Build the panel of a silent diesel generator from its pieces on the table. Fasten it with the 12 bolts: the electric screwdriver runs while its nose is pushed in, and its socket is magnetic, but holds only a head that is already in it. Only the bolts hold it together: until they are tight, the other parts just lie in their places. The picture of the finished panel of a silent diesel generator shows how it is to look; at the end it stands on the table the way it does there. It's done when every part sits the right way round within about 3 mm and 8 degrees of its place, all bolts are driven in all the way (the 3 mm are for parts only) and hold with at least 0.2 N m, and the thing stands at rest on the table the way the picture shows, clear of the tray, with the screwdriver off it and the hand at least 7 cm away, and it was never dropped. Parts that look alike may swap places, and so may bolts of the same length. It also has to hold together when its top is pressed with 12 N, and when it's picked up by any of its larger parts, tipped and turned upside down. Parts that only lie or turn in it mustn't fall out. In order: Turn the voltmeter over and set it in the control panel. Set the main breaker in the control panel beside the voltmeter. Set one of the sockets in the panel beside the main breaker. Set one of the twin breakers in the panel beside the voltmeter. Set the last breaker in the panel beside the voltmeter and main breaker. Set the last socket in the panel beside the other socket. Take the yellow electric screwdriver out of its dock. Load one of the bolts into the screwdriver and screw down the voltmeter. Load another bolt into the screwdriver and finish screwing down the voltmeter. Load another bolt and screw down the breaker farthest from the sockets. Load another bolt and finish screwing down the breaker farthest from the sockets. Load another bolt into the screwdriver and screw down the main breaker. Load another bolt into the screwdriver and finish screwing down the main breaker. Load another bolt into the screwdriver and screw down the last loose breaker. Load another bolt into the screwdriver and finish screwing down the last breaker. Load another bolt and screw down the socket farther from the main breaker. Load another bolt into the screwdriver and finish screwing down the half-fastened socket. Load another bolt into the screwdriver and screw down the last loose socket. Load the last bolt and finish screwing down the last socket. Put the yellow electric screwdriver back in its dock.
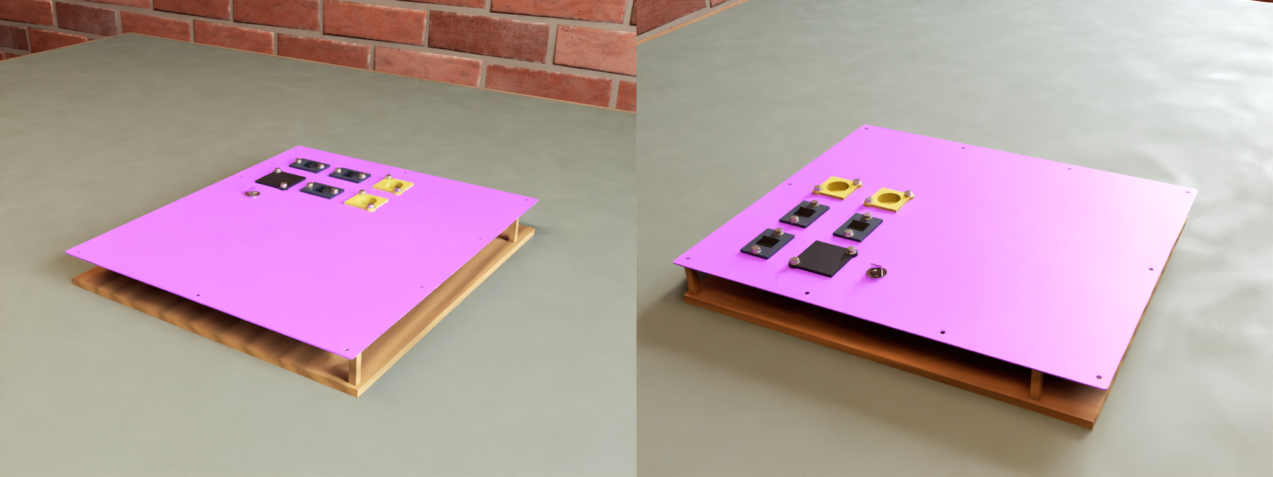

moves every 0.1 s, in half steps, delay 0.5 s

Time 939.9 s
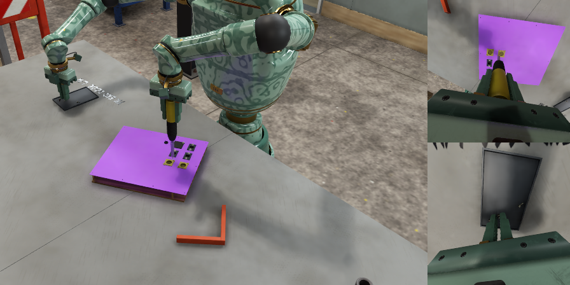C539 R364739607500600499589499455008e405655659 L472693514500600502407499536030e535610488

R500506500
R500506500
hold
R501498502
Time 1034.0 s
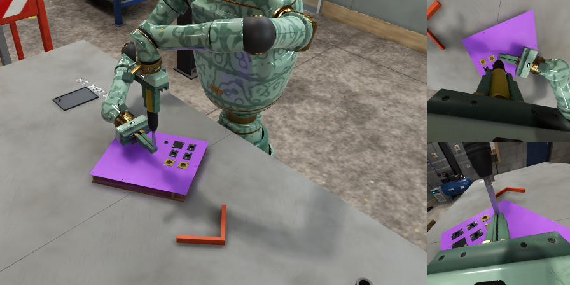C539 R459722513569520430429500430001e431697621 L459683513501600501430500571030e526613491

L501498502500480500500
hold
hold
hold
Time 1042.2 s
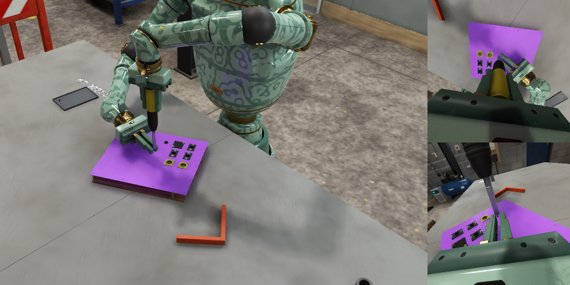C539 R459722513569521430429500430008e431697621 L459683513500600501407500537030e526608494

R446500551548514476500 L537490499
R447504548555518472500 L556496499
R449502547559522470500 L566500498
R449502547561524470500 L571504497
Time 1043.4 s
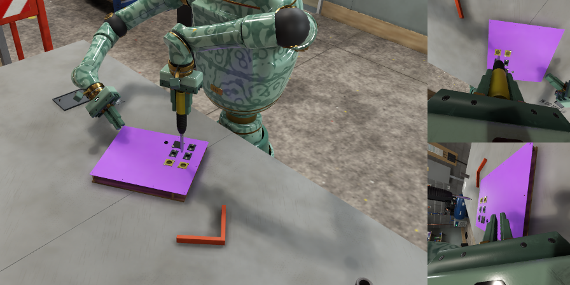C539 R427722542561551439431572492008e412679644 L481684512500600501407499537030e545606487

R446504551551548481500 L501504502
R445504549548550483500
R447504548547552486500
R447502548547554486500
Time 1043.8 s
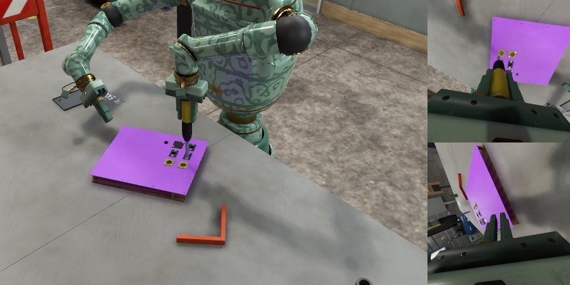C539 R416723552554565446450576542008e408671649 L484692512501600501407500537030e546609485

R449502547544554488500
R447502548542556489500
R447502548542558492500
R450502549540560493500
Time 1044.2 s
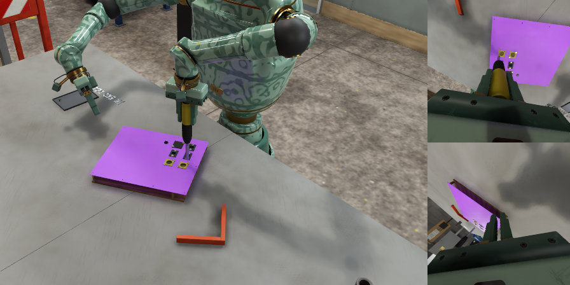C539 R404724563545577455483557580008e406664653 L484693512501600501407500537030e545610484

R448500550537562496500
R448502550536562497500
R447502548532564499500
R448502550531564500500
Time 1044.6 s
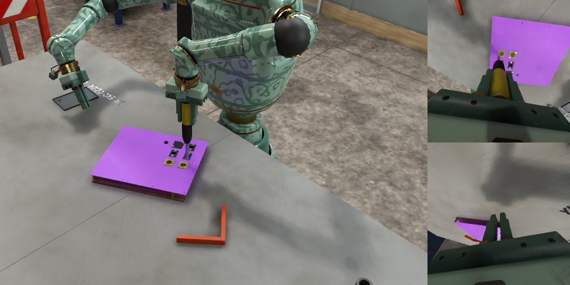C539 R392725573536586465525528593008e405660655 L484693512500600501407500537030e545610484

R448500550530566503500
R448500550529566506500
R447500548526566508500
R447502543522566510500
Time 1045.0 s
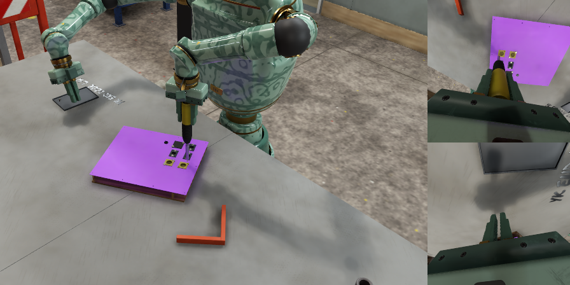C539 R381726584525594476566502575008e405656657 L484693512500600501407500537030e545610484

R451506543520562509500
R460510538515554510500
R472520528511538510500
R484530516506522506500
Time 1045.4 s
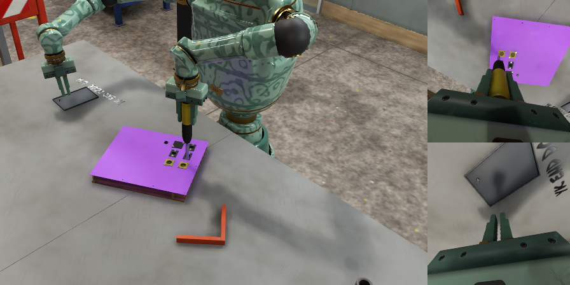C539 R369726595512598488594492533008e405654658 L484693512500600501407500537030e545610484

R491538508504510502500
R496538505
R499528503
R501516502
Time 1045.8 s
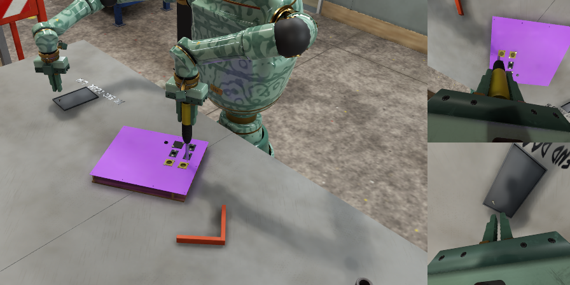C539 R359728603502600497599497489008e404654657 L484693512500600501407500537030e545610484

hold
hold
hold
hold
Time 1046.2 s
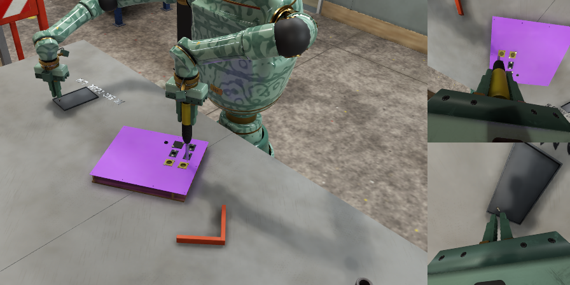C539 R357735605501600500598499482008e405658655 L484693512500600501407500537030e545610484

hold
hold
hold
hold
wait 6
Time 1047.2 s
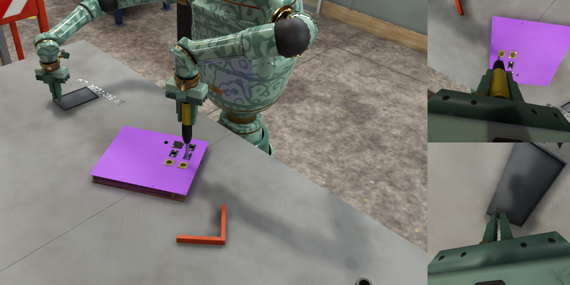C539 R357737605500600500598500482008e405659654 L484693512500600501407500537030e545610484

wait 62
R501500502499500503500
R502500503500500504500
R501500506502500508500
R501502506502498511500
R501502506501498513500
R502502508501498513500
R503500510503498512500
R504500507503498512500
R503500505502498511500
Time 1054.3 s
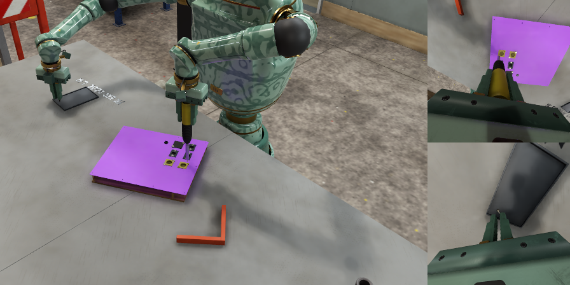C539 R357738605497600500598503482008e405658656 L484693512500600501407500537030e545610484

R503500505501498506500
R502500503500500504500
hold
hold
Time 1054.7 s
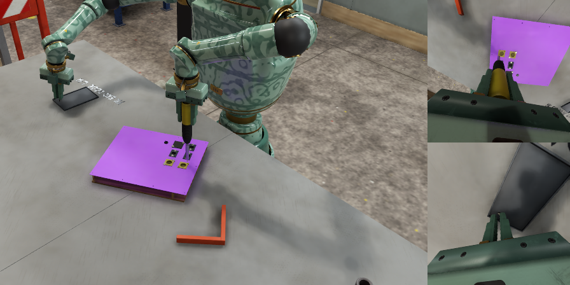C539 R358738607487599501598513484008e406658660 L484693512501600501407500537030e545610484

hold
hold
hold
hold
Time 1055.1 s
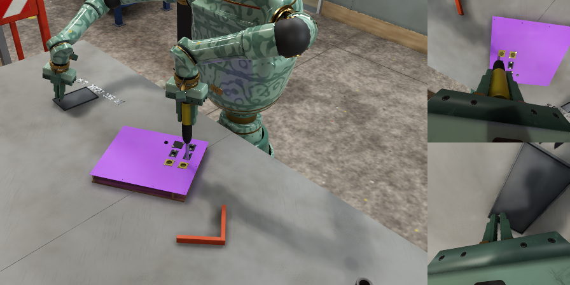C539 R358739608481598502597519485008e406658662 L484693512500600501407500537030e545610484

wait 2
R500502500
R500504500
R500506500
R500506500
R500508500
R502508499
R502506499
R500498500
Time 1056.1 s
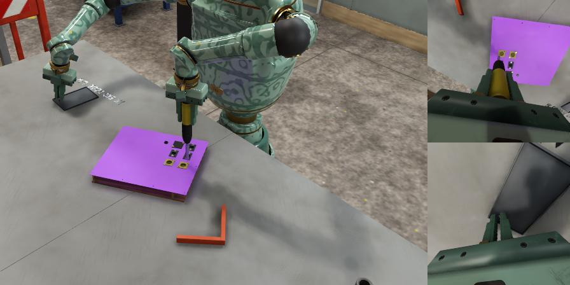C539 R358739608481598502597519485008e406658662 L484693512500600501407500537030e545610484

hold
hold
hold
hold
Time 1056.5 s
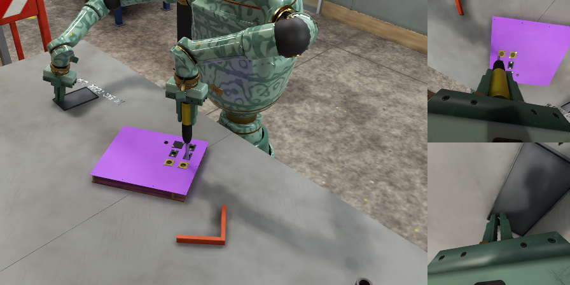C539 R358741608481598502597519485008e407659661 L484693512500600501407500537030e545610484

R501500502
hold
hold
hold
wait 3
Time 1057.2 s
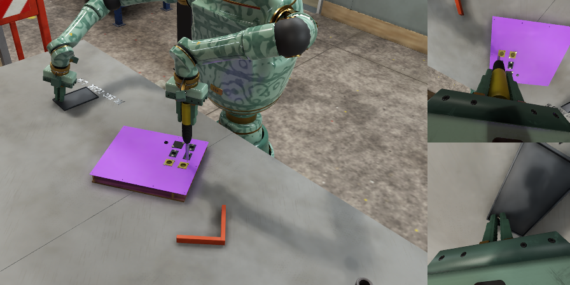C539 R358741607481598502597519485008e407659661 L484693512500600501407500537030e545610484

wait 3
R501498502500500500503
R501498502500500500503
R502500499500500500496
hold
hold
R501498502
R505498504500500500497
R509498507
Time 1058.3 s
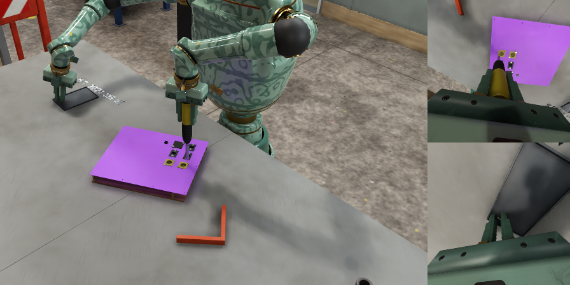C539 R358741608481598502597519485011e407659661 L484693512500600501407500537030e545610484

R511498507
R511498507500500500507
R509500507500500500514
R507500503500500500505
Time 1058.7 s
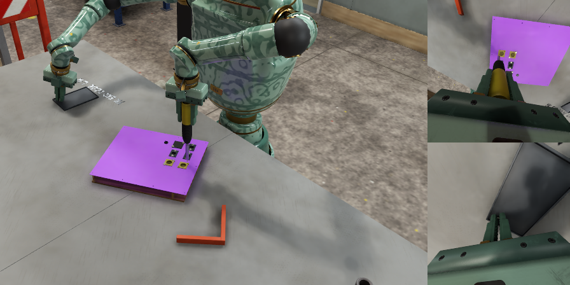C539 R358741608481598502597519485006e407659661 L484693512501600501407500537030e545610484

hold
R501500502
hold
R500500500501500497500
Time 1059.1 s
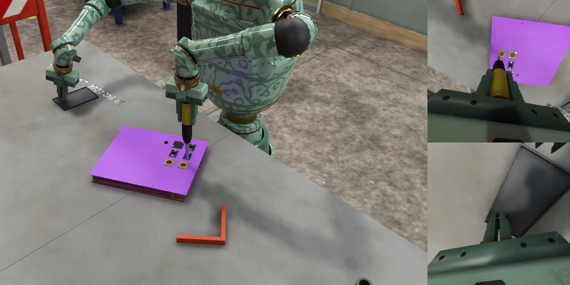C539 R360741609481598502597519485019e407658663 L484693512500600501407500537030e545610484

R499498498500500496500
R500500496498500492500
R500500493497500488500
R499500491498500485500
R498500489498500485500
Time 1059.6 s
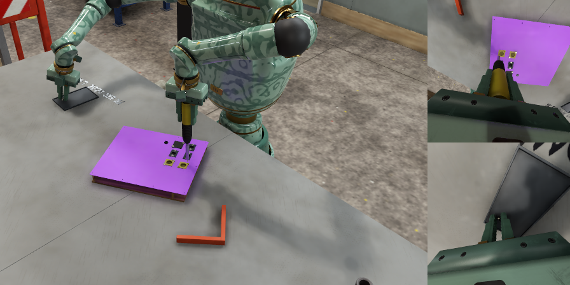C539 R361741609481598502597519485011e407658664 L484693512500600501407500537030e545610484

R499500491497500488500
R502500492497500488500
R501500495499500491500
R500500496500500496500
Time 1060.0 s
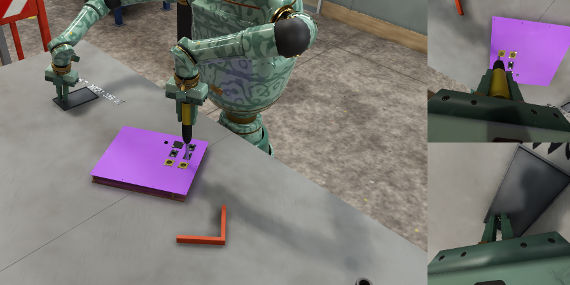C539 R361741609486599502598514484011e407659662 L484693512500600501407500537030e545610484

hold
R501500502
hold
hold
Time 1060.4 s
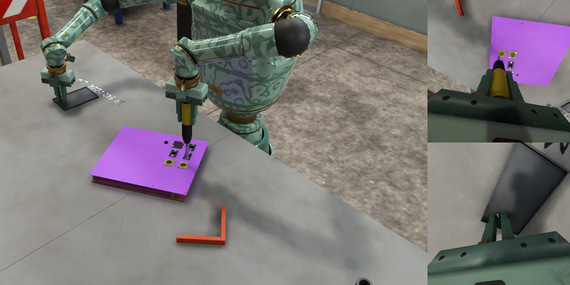C539 R360742606498600500599502485011e406660657 L484693512500600501407500537030e545610484

hold
hold
hold
hold
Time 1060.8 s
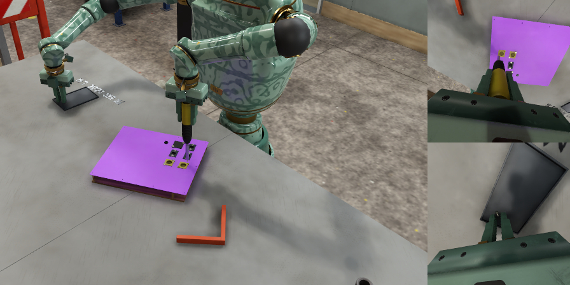C539 R360742606500600500599500485011e406660656 L484693512500600501407500537030e545610484

hold
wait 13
R501500502500500500489
hold
hold
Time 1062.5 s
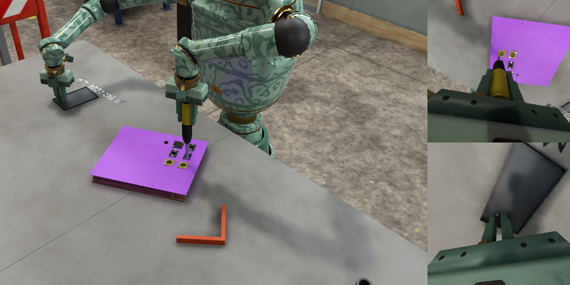C539 R360742606500600500599500485011e406660656 L484693512500600501407500537030e545610484

R500500500
hold
hold
hold
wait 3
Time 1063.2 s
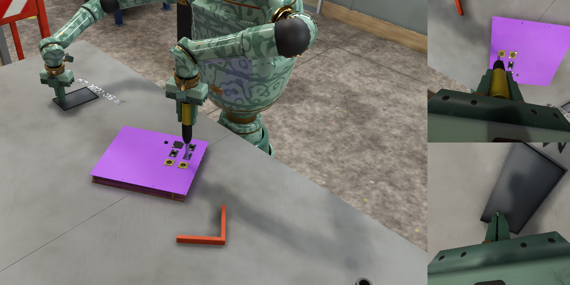C539 R360742606500600500599500485002e406660656 L484693512500600501407500537030e545610484

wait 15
L501498502
L504504502
L505508504
L504508502
L501506502
L501506502
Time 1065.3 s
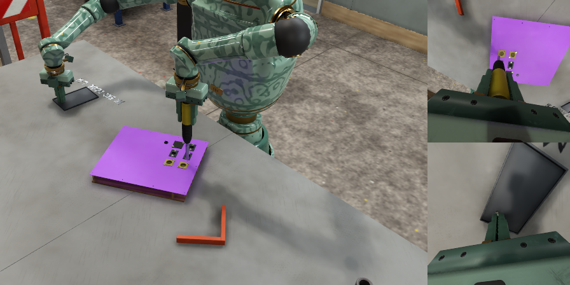C539 R360742606500600500599500485002e406660656 L484693512500600501407500537030e545610484

L501506502
L503504501
L503504501
L503504501
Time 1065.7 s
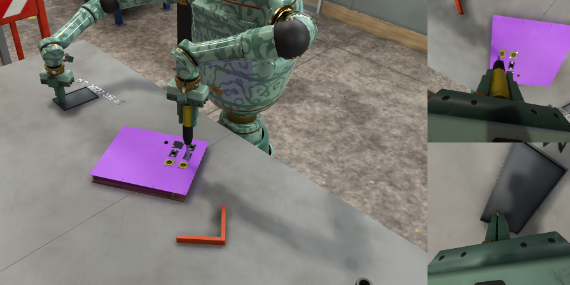C539 R360742606500600500599500485002e406660656 L485695512500600501407500537030e545611484

L501504502
L501498502
hold
hold
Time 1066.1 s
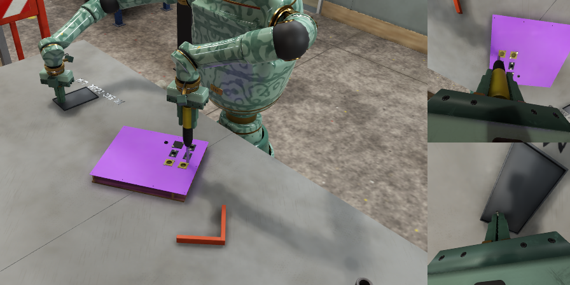C539 R360742606500600500599500485002e406660656 L485697512500600501407500537030e545612484

hold
hold
hold
hold
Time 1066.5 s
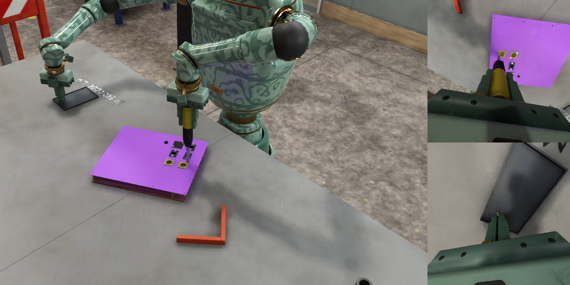C539 R360742606500600500599500485002e406660656 L485697512500600501407500537030e545612484

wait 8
L503502501
L503506501
L503510501
hold
L501508502
L503508501
L503508501
L503510501
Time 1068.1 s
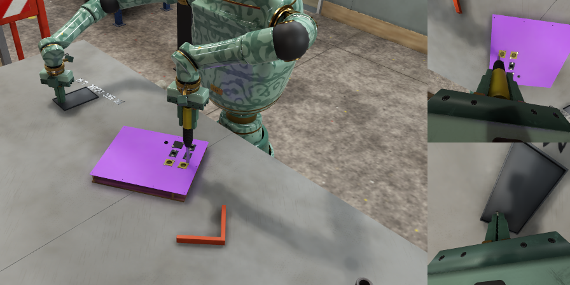C539 R360742606500600500599500485002e406660656 L485697512500600501407499537030e545613483

hold
L503510501
hold
L503510501
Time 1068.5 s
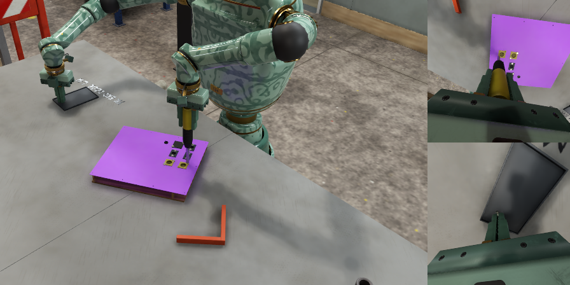C539 R360742606500600500599500485002e406660656 L485698512500600501407499537030e545613483

hold
L503512501
hold
hold
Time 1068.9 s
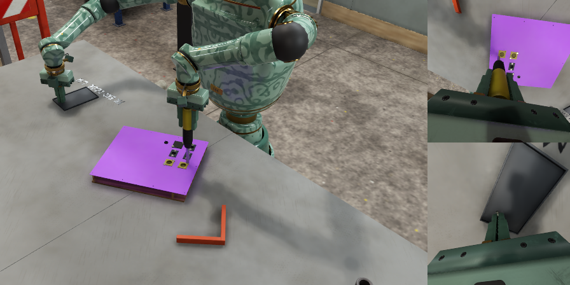C539 R360742606500600500599500485002e406660656 L485698512500600501407499537030e544613483

hold
hold
hold
hold
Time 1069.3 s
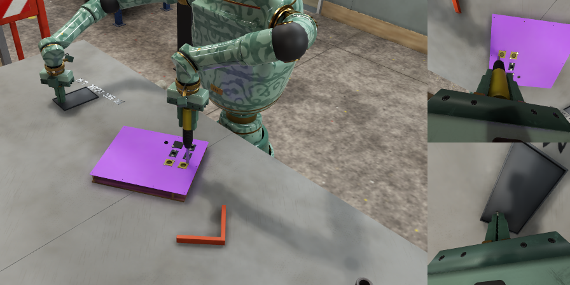C539 R360742606500600500599500485002e406660656 L485698512500600501407499537030e544613483

hold
hold
L503512501
hold
